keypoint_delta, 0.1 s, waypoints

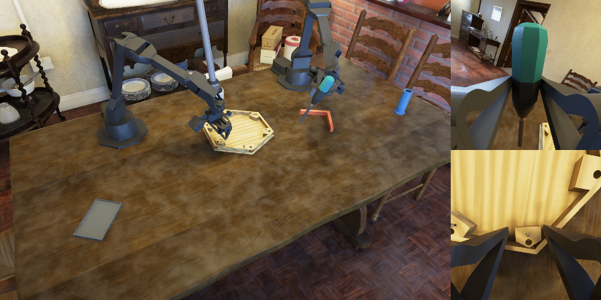R -17 806 1014, 16 98 11, 55 1 -83, 47. L 347 608 1019, -43 -2 -90, -84 -37 40, 34. Camera 1619, 0 66 75, 100 0 0

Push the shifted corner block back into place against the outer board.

R501499500497500504502501496 L500498500509504496491496504
